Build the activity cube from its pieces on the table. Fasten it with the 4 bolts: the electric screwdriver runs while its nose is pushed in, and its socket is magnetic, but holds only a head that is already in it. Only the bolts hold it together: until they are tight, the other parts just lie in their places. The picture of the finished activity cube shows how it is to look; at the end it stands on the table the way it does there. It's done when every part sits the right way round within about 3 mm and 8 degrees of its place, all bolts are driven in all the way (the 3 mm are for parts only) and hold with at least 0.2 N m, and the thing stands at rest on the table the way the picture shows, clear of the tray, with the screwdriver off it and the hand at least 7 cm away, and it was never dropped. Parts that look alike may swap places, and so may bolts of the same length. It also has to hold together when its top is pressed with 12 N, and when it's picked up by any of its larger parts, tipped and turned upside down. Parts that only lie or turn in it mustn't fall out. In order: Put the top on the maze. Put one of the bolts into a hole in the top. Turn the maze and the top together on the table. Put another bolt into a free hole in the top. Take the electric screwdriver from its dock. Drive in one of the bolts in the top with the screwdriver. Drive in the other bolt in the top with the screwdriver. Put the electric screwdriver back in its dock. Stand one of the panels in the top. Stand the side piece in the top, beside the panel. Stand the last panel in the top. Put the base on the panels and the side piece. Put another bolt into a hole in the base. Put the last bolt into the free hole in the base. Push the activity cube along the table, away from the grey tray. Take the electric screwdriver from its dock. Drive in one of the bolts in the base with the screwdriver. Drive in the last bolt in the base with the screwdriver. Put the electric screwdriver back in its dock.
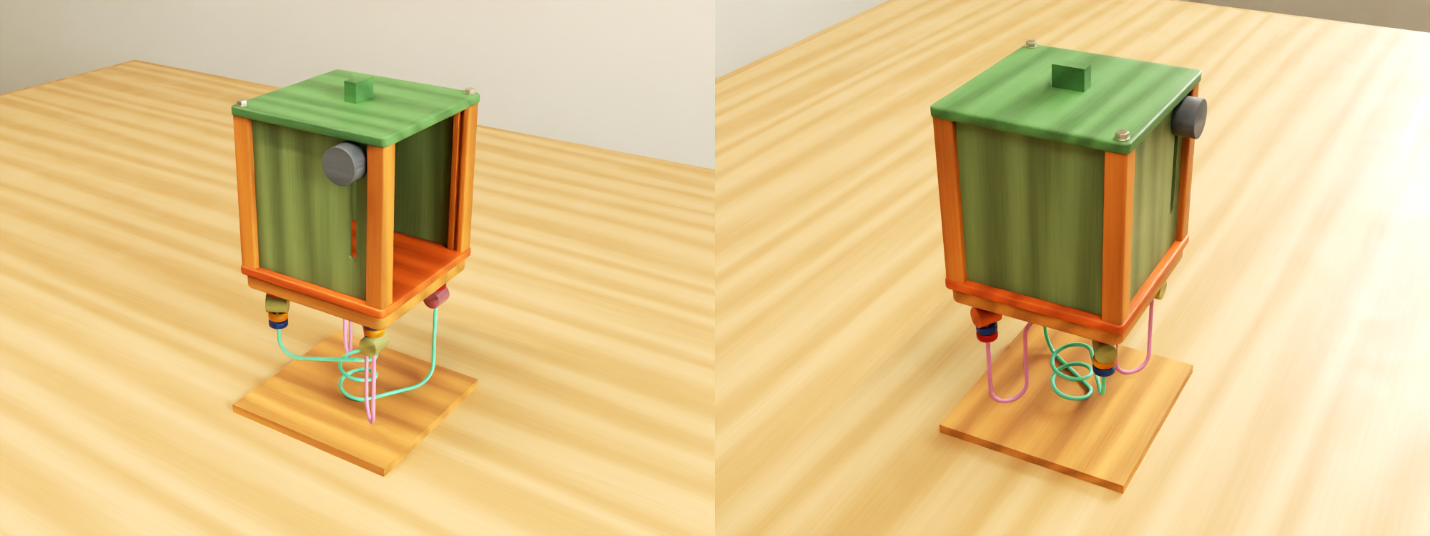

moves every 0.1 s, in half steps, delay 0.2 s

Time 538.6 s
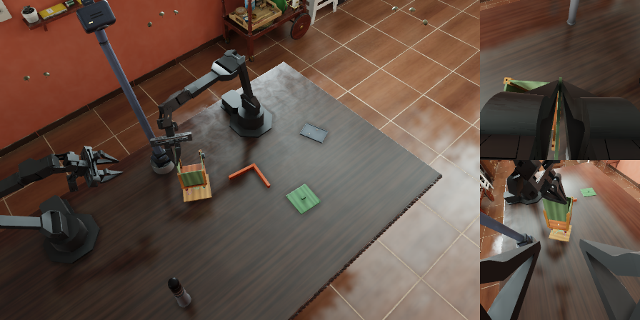C555 R390750422572561534541503409050 L434771434512577438401503484002

L505526497
L504526495
L504524495
L504520495
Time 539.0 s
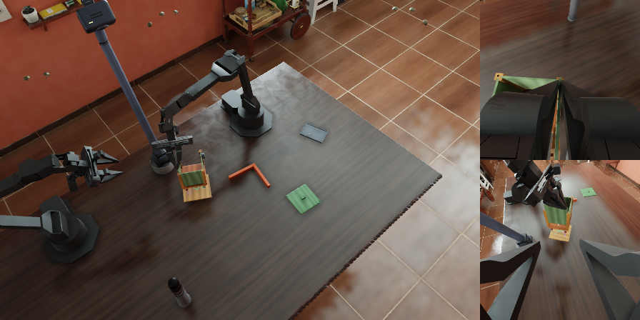C555 R390750422572561534541503409050 L434776434512577437401502484002

L504512495
L504508495
L504504495
L504502495
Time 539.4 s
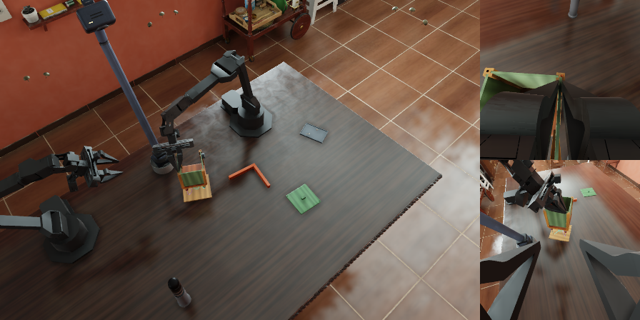C555 R390750422572561534541503409050 L434780434512577437401503484002

L504498495
L504496495
hold
hold
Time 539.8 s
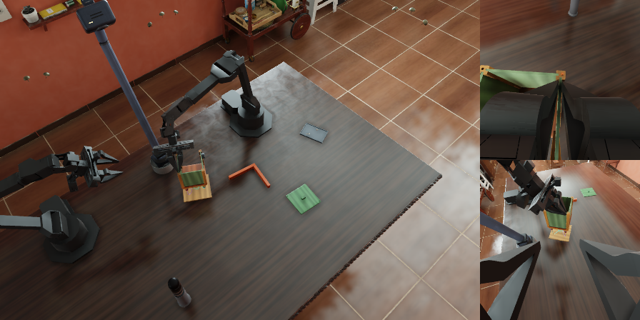C555 R390750422572561534541503409050 L434782434512577437401502484002

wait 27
L503494497499500502514
L503494497499500502509
hold
hold
